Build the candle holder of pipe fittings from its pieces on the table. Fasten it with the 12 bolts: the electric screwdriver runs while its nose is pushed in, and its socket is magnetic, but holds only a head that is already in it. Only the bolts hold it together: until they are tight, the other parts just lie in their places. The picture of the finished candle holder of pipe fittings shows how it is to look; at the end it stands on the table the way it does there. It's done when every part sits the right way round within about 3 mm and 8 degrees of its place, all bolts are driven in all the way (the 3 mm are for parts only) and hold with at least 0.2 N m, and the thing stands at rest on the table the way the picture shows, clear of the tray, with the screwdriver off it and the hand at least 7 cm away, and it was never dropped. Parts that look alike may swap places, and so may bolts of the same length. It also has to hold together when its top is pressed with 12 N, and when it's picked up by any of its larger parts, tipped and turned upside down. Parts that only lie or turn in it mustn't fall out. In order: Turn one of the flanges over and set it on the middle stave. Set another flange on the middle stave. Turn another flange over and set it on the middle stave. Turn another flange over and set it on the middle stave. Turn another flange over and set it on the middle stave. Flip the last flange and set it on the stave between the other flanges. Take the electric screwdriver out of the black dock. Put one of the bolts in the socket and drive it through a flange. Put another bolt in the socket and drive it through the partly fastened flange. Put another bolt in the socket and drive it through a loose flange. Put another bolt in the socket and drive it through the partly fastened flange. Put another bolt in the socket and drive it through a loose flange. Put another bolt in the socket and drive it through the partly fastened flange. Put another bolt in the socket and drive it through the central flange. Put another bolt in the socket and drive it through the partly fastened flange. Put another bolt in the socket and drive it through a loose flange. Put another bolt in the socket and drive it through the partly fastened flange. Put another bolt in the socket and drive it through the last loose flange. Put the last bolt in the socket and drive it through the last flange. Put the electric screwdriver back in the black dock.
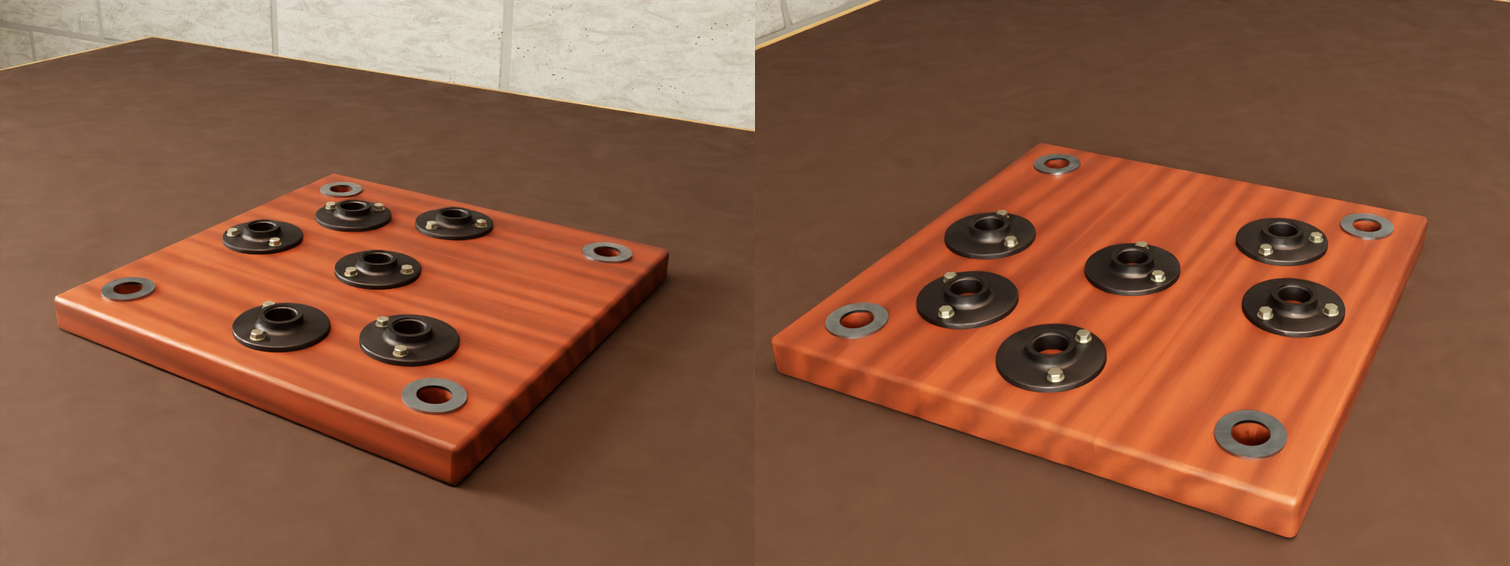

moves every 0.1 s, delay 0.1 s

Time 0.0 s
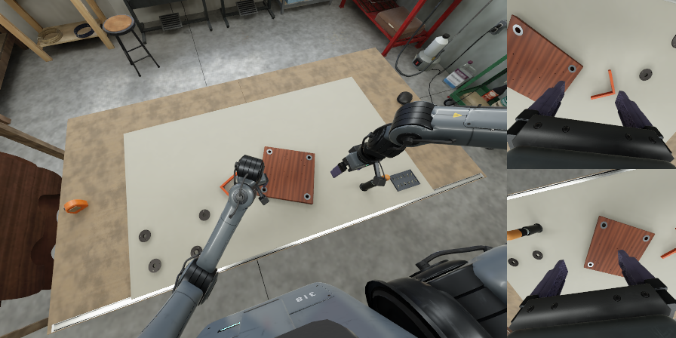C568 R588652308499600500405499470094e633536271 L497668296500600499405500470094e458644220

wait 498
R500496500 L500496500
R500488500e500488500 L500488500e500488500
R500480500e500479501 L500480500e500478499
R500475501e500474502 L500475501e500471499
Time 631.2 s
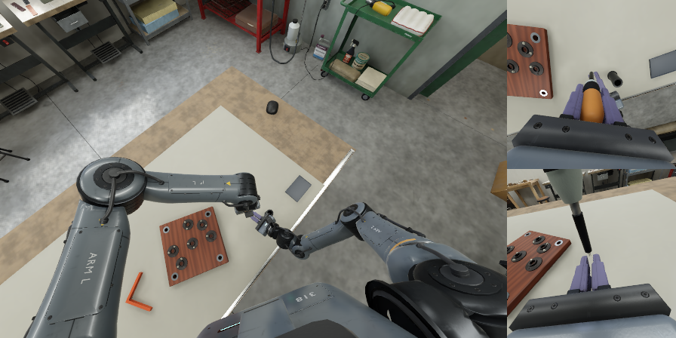C568 R497730275427540555561501579009e588645259 L495695276500600501596499528031e435583270

R521496501487505499500e521486515 L476503489496500499500
R525492505481508498500 L467509483495500499500
R528488510475512498500 L462512481495500500500e464511486
R530486511470516497500 L460514477494500500500
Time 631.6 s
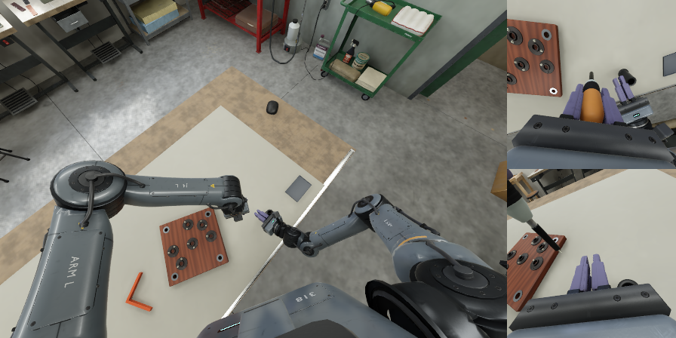C568 R507728276434554551569517571009e598639265 L483698270501600496596500527031e426582268

R531484513469518496500 L457514476493500499500e460512479
R530483514471520495500 L457513477494500499500e459516474
R530483513473521493500 L459514479494500500500
R530483512474522492500 L462515480494500500500e468515473
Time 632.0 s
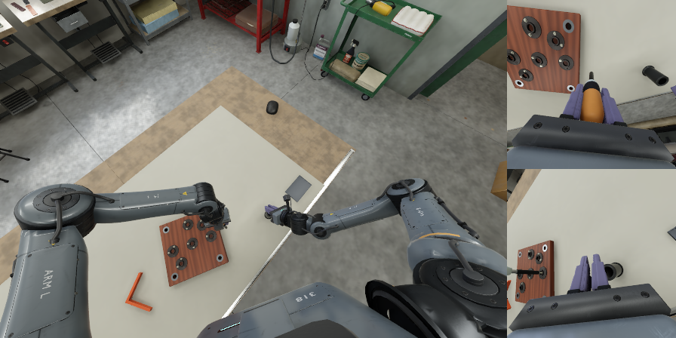C568 R519721281448576540584536540009e614624273 L466703261502599487596502527031e408588258

R531483514476523491500 L466516483495500500500
R531484513478524491500 L470517485496500500500e480513478
R532484513479525489500 L478517489e486515480
R533483513480526487500 L484516491498500500500
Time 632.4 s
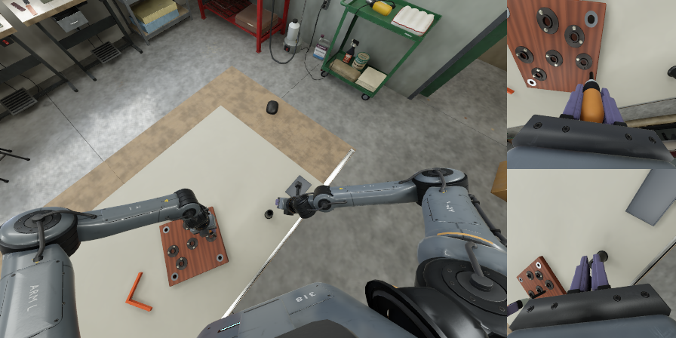C568 R534713287472594521595530490009e622611277 L450712253502598479596503527031e397595248

R530483512483525487500 L490512494
R527485511486522487500 L494508497499500500500
R521490507490517489500 L496504498
R512494504494511492500
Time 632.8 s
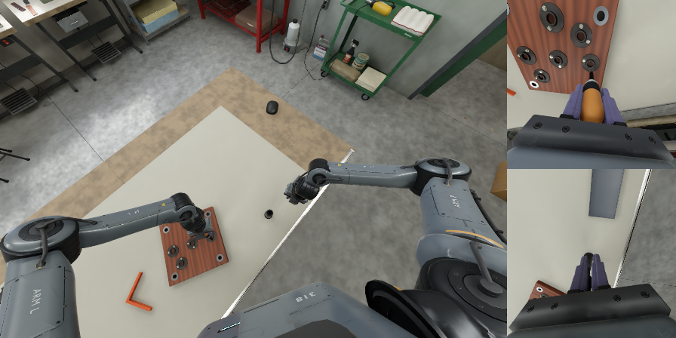C569 R545707291492600506589510456009e619608283 L446717250502597477596504527031e395599244

R506497501496506496500
hold
hold
hold
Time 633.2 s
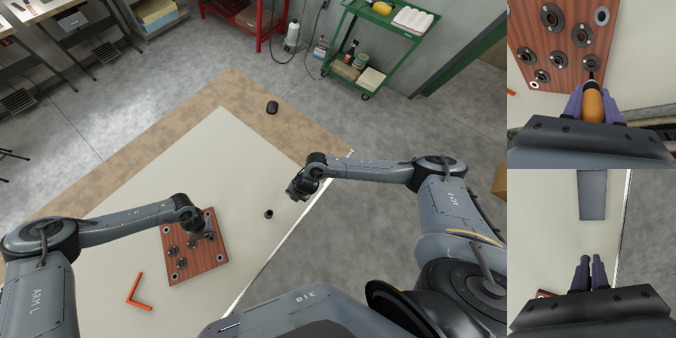C568 R549705292499600500585501447009e617607285 L446717250502597477596504527031e395599243

hold
hold
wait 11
L500502500
L500506499
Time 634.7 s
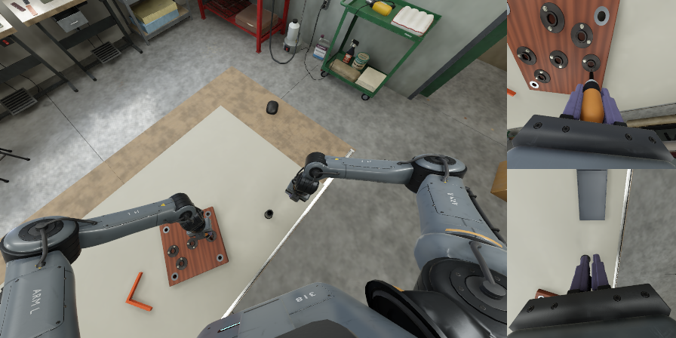C569 R549705292499600500585501447009e617607285 L446717250502597477596504527031e395599243

L500507499
L499505499
L499503500
L499502501
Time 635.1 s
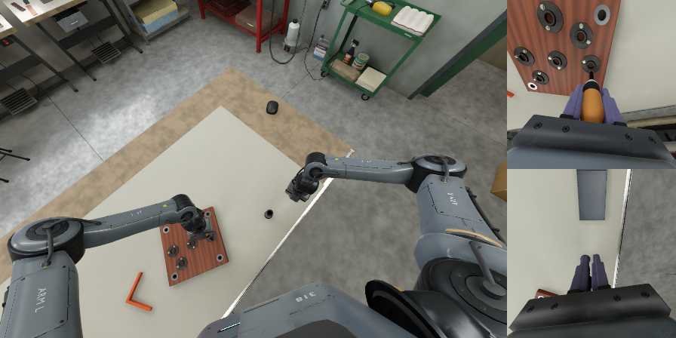C569 R549705292499600500585501447009e617607285 L446720250502597477596504527031e396601243

L500501501
L499501502
hold
L500499500502500500500
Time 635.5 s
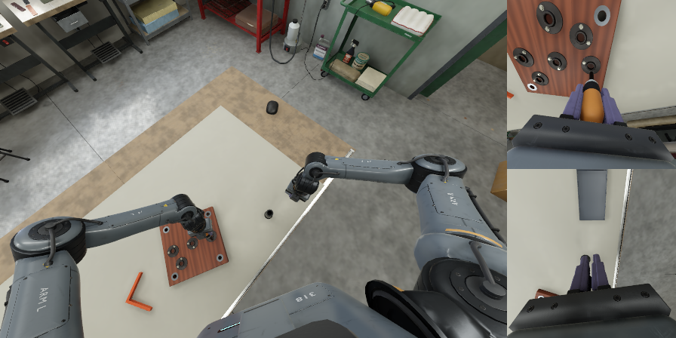C569 R549705292499600500585501447009e617607285 L445721250503597477596504527031e396601243

L500499497505500500500
L500499493508500501500
L501498491510500501500e487503484
L501498490510500501500e485508478
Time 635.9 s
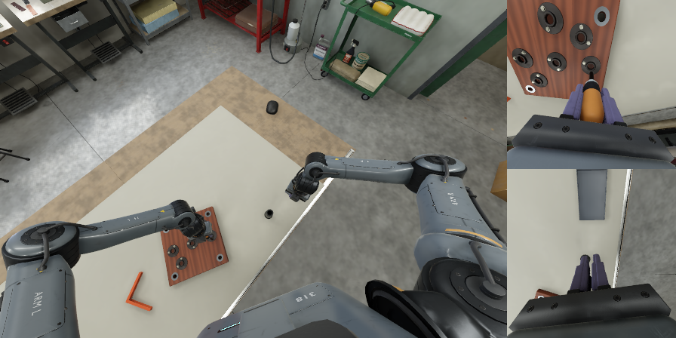C569 R549705292499600500585501447009e617607285 L446721248502599484596503527031e393601241

Re498498503 L501498490510500501500
L502499489510500501500
L501499492507500501500
hold
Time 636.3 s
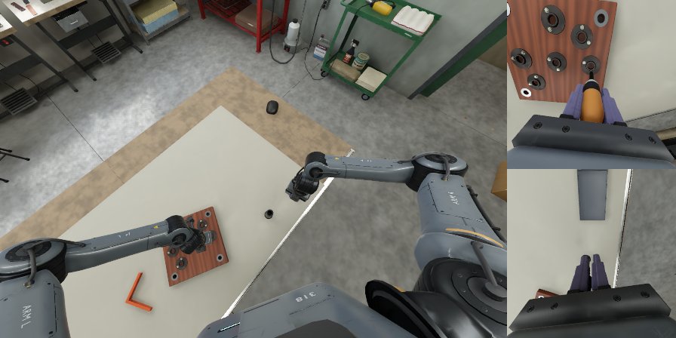C569 R549704293499600500585501447009e617606286 L446720243500600499596500527031e388603232

L500500499501500500500
L500500500
hold
hold
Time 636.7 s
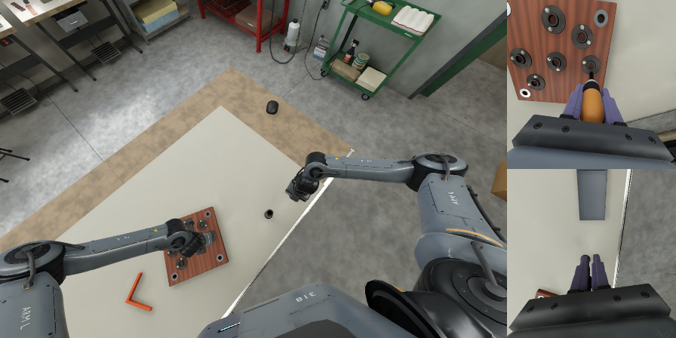C569 R549704292499600500585501447009e617606286 L446720242500600501596500527031e387603231

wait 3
L500501500
L500503500
L500504500
L500504500
L500503501
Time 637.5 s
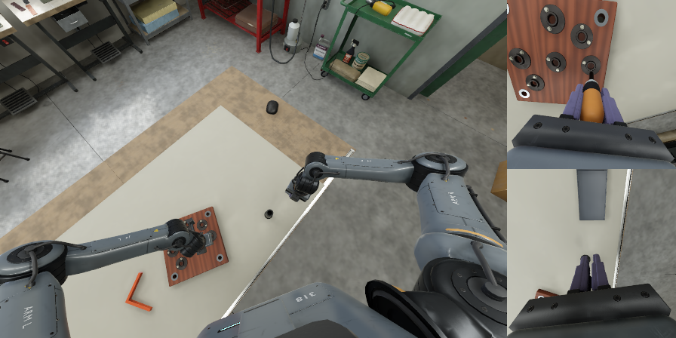C569 R549704292499600500585501447009e617606286 L446722242500600501596500527031e388604231

L500504501
hold
L499503500
L499504500e499505493
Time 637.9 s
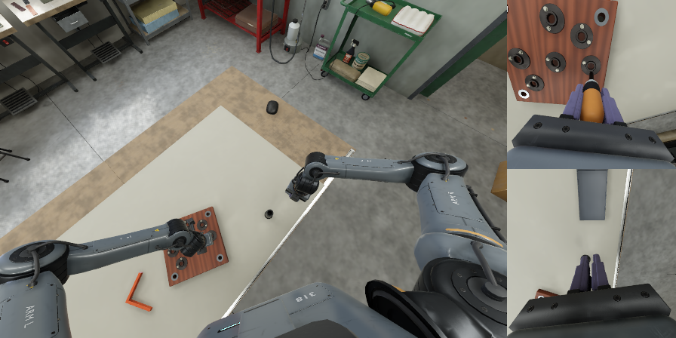C568 R549704292499600500585501447009e617606286 L446722242500600501596500527031e388604231

hold
L500504501e499507492
L499504501
L499504500
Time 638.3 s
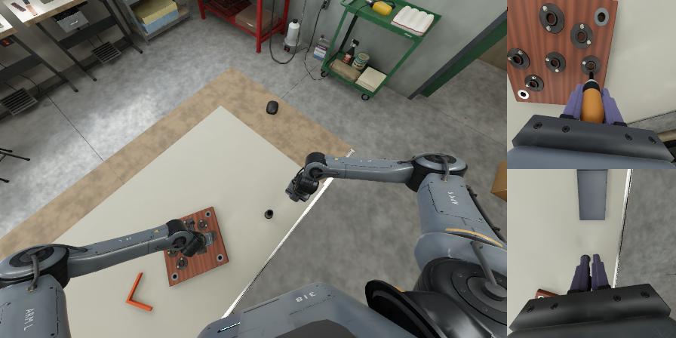C568 R549705292499600500585501447009e617607285 L446723242500600501596500527031e387606229

hold
L500504500
L500504500
hold
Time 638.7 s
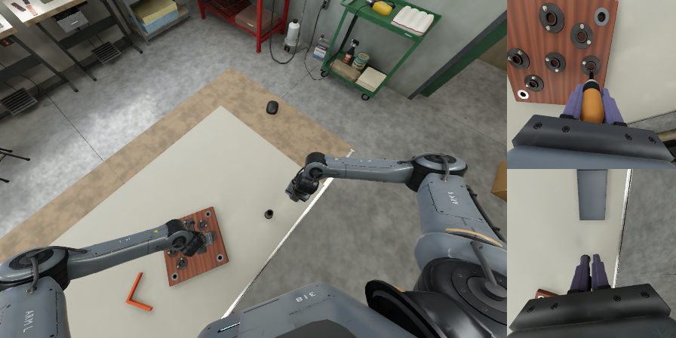C569 R549705292499600500585501447009e617607285 L446723242500600501596500527031e387607228

L499505500
hold
hold
hold
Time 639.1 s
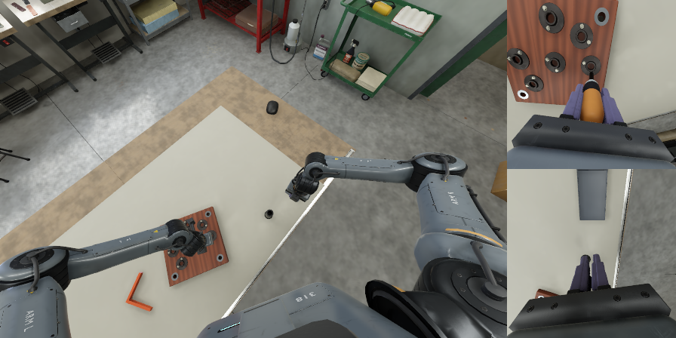C568 R549705292499600500585501447009e617607285 L446723242500600501596499527031e387607228

hold
hold
hold
hold
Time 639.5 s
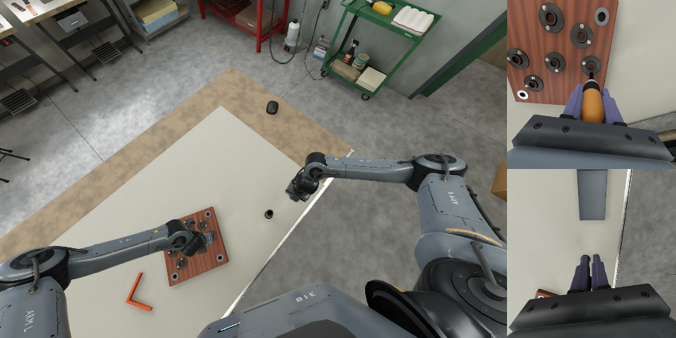C569 R549705292499600500585501447009e617607285 L446724242500600501596499527031e387607228

hold
hold
hold
hold
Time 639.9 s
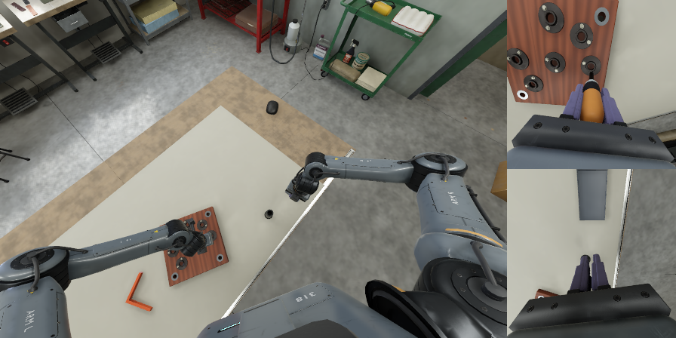C568 R549705292499600500585501447009e617606285 L446724242500600501596499527031e387607228

hold
hold
hold
hold
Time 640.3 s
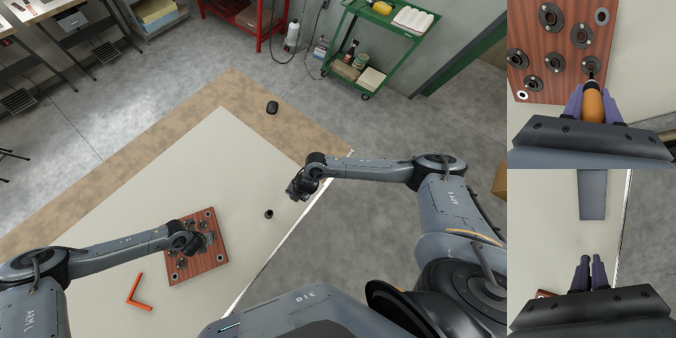C568 R549705292499600500585501447009e617606285 L446724242500600501596499527031e387607228

hold
hold
hold
hold
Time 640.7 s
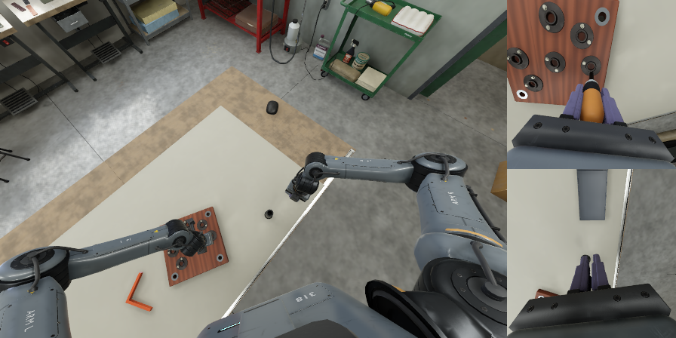C568 R549705292499600500585501447009e617606285 L446724242500600501596499527031e387607228

hold
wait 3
L500501500
L500498500
L500493499
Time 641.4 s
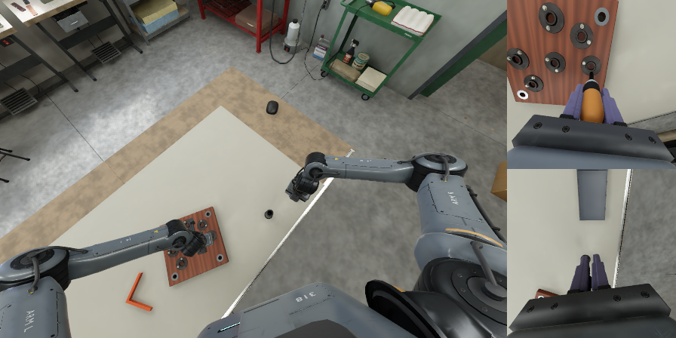C568 R549705292499600500585501447009e617606285 L446724242500600501596500527031e387607228

L499486499
L499475499
L500468500
L500466501
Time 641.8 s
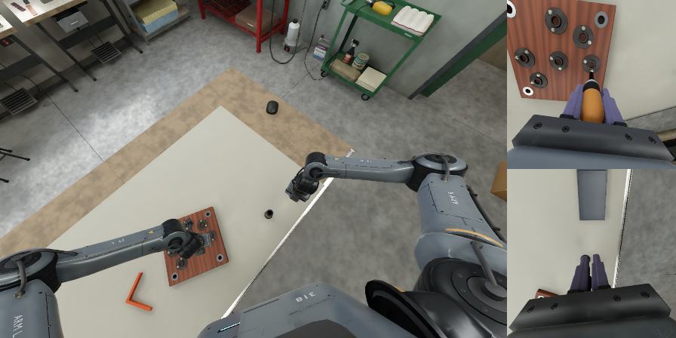C569 R549704292499600500585501447009e617606285 L446715242500600502596500527031e385604227

L500467500
L500473499
L500482500
L501490501
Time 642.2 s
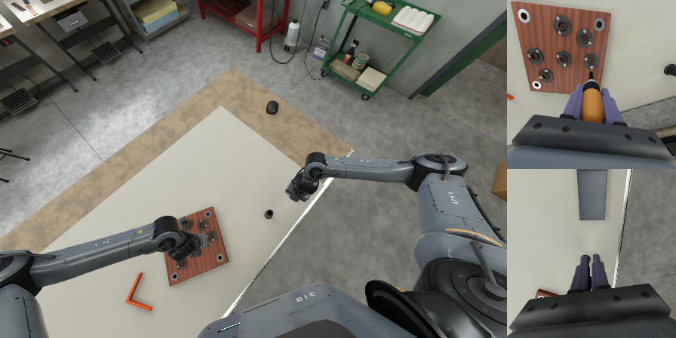C568 R549705292499600500585501447009e617606285 L446703242500600502596500527031e382597227

L501496500
hold
hold
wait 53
R504500502 L505500502500501500500
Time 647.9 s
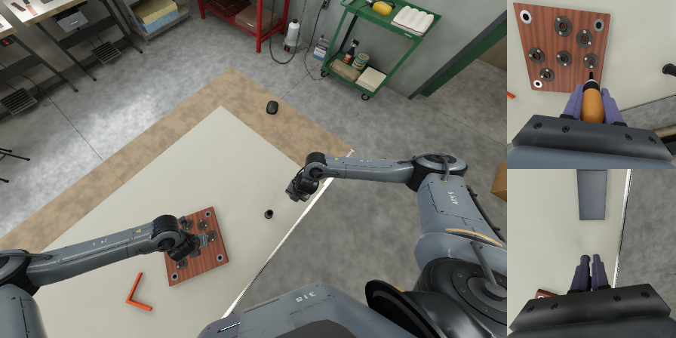C568 R549705292499600500585501447009e617606285 L446701242500600501596500527031e381596227

R510500503 L512500504500503500500
R519500505 L523499507500506500500
R525500507 L532498510500509500500
R529500509 L541498514500511500500e534508538
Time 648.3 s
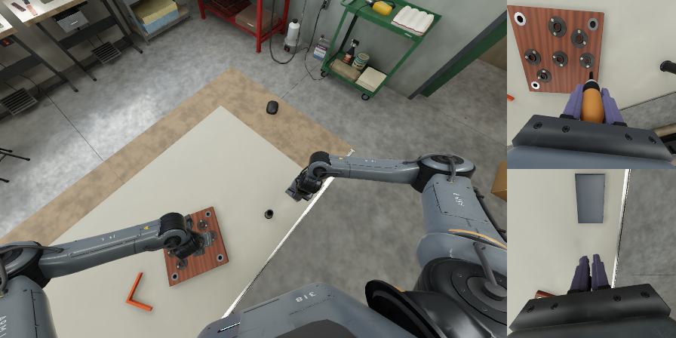C569 R553705294499600500585501447009e620605284 L452701244500600501597500522031e385598232

R529500509 L545499516500513500500
R523500507 L547500516500514500500
R514501505 L548501515500513500500
R506501502 L547501516500513500500
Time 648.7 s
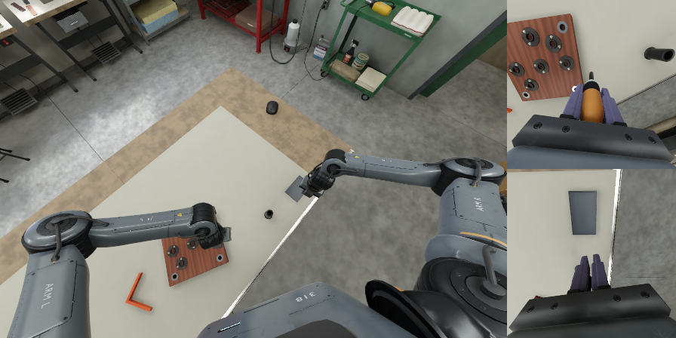C568 R565705297499600500585501447009e628600279 L471701250500600501600500503031e403603248

R502500501 L547501516500514500500e546504525
L542500514500512500500
L536499512500510500500
L526499509500508499500
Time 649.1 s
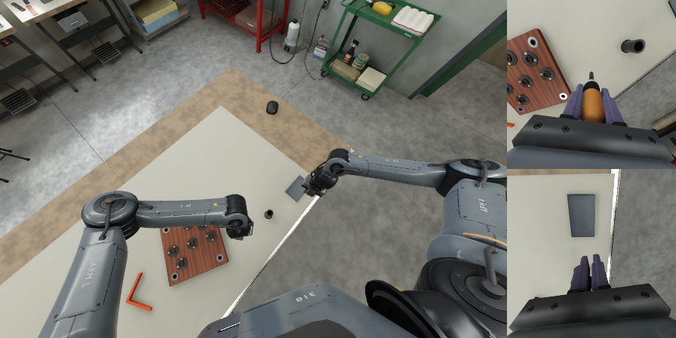C568 R566705298499600500585501447009e629599279 L489702256500600501599500485031e423605259

L517500506501505499500
L508500503501502500500
hold
L500499500
